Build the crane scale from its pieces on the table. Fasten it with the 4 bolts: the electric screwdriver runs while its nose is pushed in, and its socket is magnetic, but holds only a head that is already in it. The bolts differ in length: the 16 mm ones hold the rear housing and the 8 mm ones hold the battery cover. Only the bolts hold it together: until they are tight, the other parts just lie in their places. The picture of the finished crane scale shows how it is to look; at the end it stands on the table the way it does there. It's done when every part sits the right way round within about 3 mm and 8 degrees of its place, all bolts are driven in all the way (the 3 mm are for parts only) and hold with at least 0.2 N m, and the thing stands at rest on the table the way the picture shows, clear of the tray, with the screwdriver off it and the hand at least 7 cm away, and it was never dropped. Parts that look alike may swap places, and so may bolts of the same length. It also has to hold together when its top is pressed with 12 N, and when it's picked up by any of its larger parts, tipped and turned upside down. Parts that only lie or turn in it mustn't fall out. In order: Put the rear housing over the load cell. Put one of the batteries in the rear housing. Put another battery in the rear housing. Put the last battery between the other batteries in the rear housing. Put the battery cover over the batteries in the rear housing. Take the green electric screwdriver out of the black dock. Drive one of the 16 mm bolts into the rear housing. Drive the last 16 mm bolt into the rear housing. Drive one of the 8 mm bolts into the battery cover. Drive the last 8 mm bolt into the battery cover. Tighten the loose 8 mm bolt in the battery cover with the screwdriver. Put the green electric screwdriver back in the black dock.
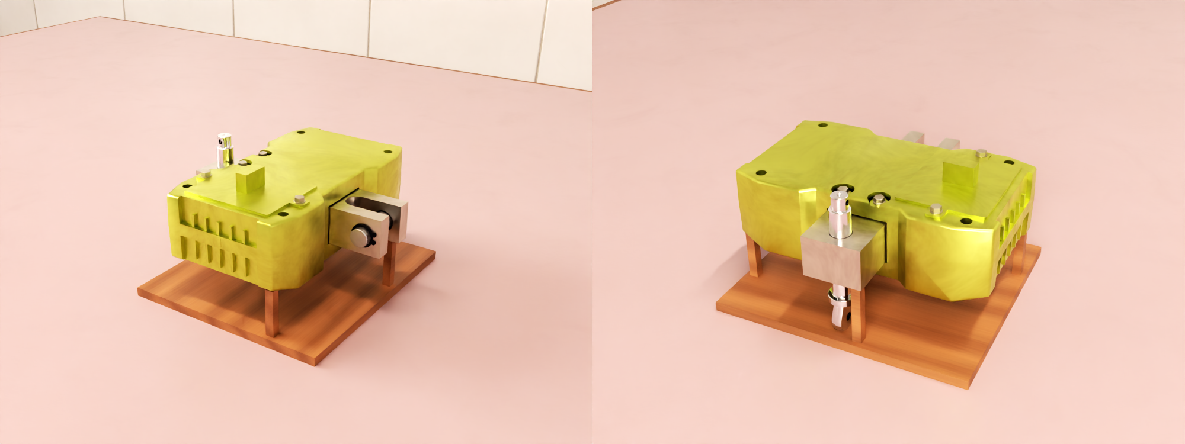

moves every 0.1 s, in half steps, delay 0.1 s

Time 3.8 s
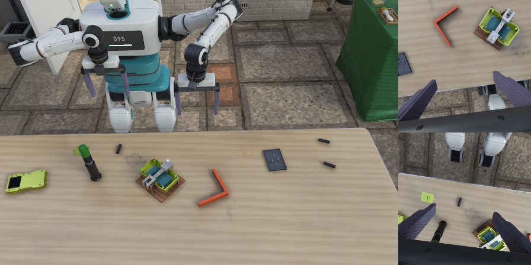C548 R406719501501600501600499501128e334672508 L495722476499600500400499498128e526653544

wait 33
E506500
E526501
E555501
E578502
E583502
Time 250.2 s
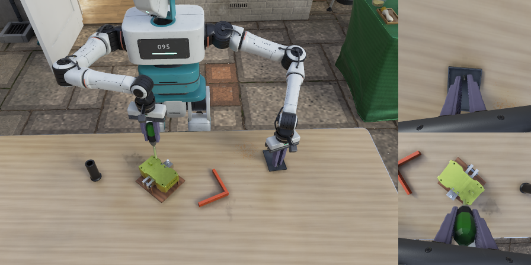C548 R451739458499600501401499516032e380676483 L579788462499600500406499465013e594702533

hold
hold
hold
hold
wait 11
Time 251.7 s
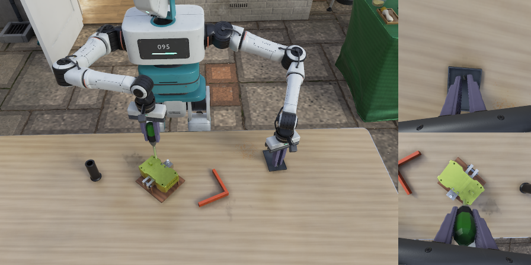C548 R451739458499600501401499516032e380676483 L579788462499600500406499465013e594702533

hold
hold
hold
hold
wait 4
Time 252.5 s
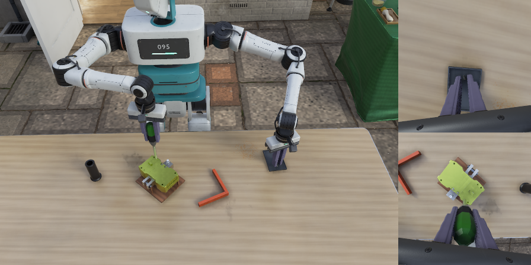C548 R451739458499600501401499516032e380676483 L579788462499600500406499465013e594702533

hold
hold
hold
hold
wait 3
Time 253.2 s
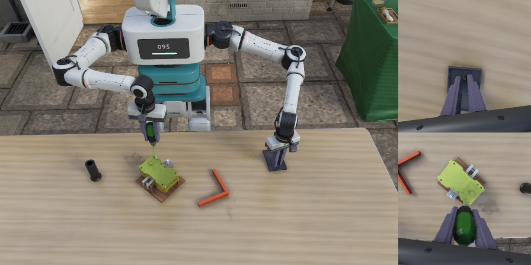C548 R451739458499600501401499516032e380676483 L579788462499600500406499465013e594702533

hold
hold
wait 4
R500502500
R500508500
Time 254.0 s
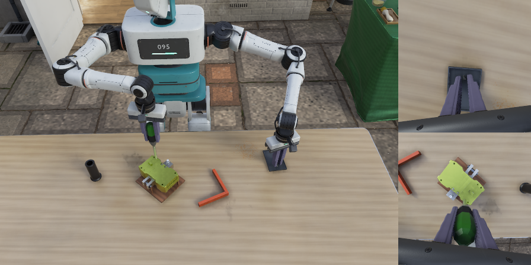C548 R451739458499600501401499516032e380676483 L579788462499600500406499465013e594702533

R501508502
R503504501
R503502501
R501504502
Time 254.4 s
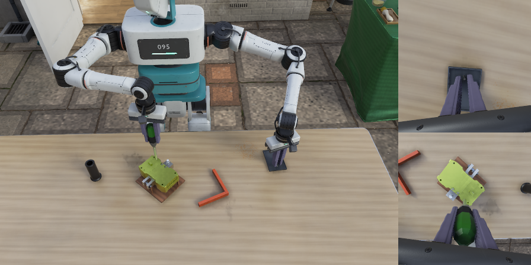C548 R451741458499600501401499516032e380677483 L579788462499600500406499465013e594702533

R501506502
R501508502501500497500
R501508502
hold
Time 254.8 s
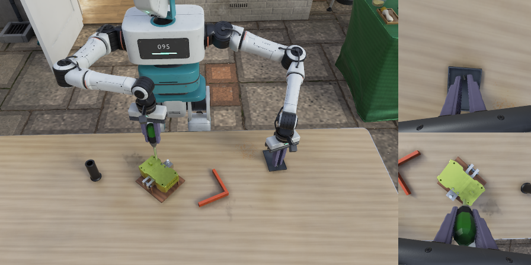C548 R451742458499600500401499516032e380677483 L579788462499600500406499465013e594702533

hold
hold
hold
hold
hold
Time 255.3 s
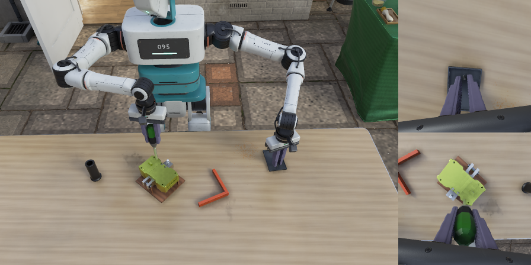C548 R451742458499600501401499516032e380677483 L579788462499600500406499465013e594702533

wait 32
R502502499
hold
R499502498
hold
R502502499
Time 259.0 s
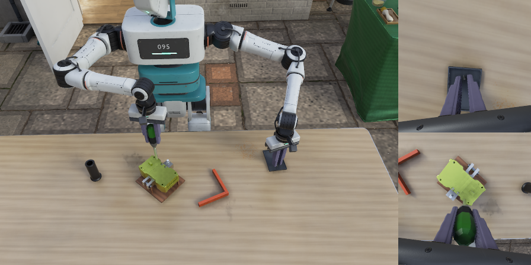C548 R451742458499600501401499515032e380677483 L579788462499600500406499465013e594702533

hold
R501502502
hold
R498504501
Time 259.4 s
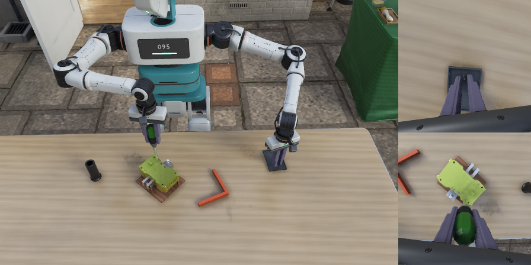C548 R451742458499600501401499516032e380677483 L579788462499600500406499465013e594702533

hold
R499504498
R501502497
hold
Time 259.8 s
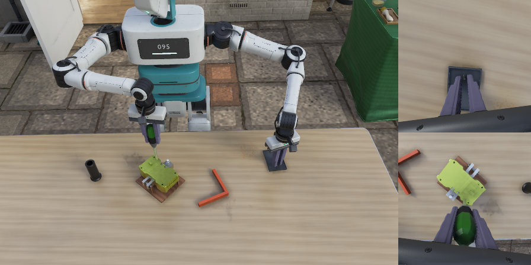C548 R451742458499600501401499516032e380678483 L579788462499600500406499465013e594702533

hold
hold
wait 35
R500506500
R500510500
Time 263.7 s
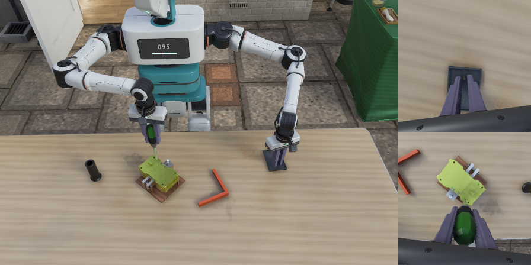C548 R451742458499600501401499516032e380678483 L579788462499600500406499465013e594702533

R500512500
R500516500
R500516500
R500516500
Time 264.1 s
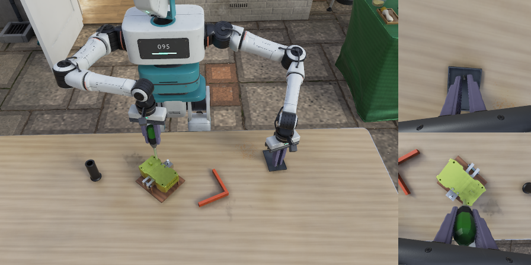C548 R451743458499600501401499516032e380678483 L579788462499600500406499465013e594702533

hold
R500516500
hold
hold
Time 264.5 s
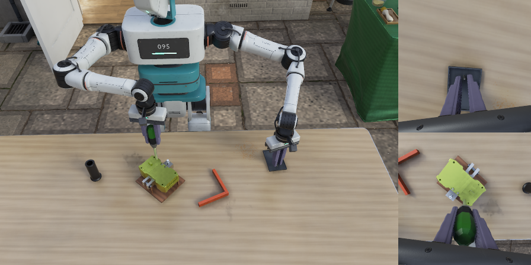C548 R451744458499600501401499516032e380678483 L579788462499600500406499465013e594702533

hold
hold
R500512500
R500506500
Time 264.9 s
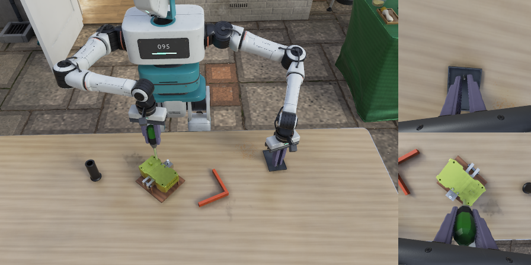C548 R451744458499600501401499516032e380678483 L579788462499600500406499465013e594702533

R500502500
R500498500
R499498498
hold
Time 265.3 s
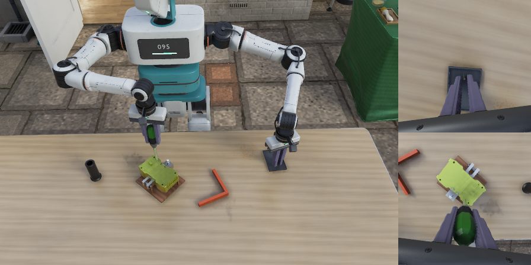C548 R451743458499600501401499516032e380678483 L579788462499600500406499465013e594702533

hold
hold
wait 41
L500504500
L500506500
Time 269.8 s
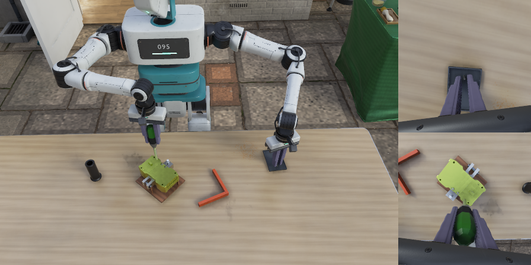C548 R451743458499600501401499516032e380678483 L579788462499600500406499465013e594702533

L500508500500498500500
L499510498
L499508498
L500506500
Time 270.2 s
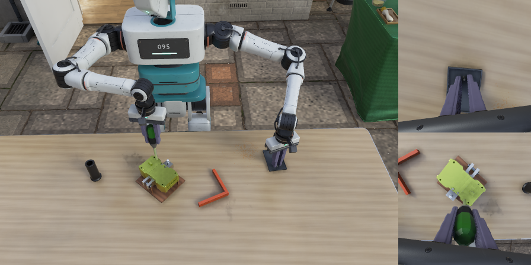C548 R451743458499600501401499516032e380678483 L579790462499600500407499464013e593702533

L500504500
L500504500
hold
L502502499
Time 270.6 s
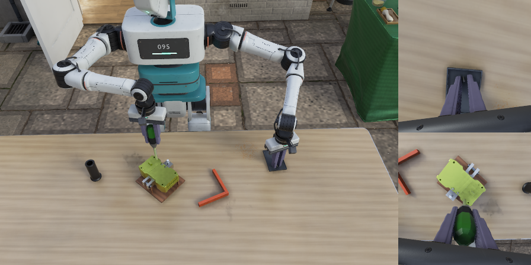C548 R451743458499600501401499516032e380678483 L579791462499600500407499464013e593703532

L502502499500500500495
hold
L502502499500500500495
L500502500500500500497
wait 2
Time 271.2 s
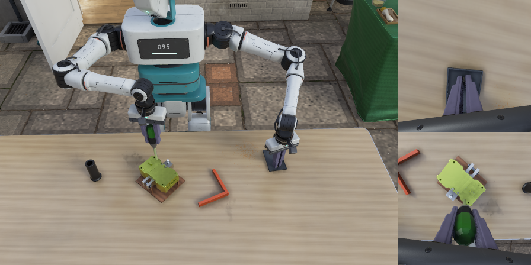C548 R451743458499600501401499516032e380678483 L579791462499600499407499464006e593703532

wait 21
L500500500
L500494500
L501486502500496500500
L499482509500480500500
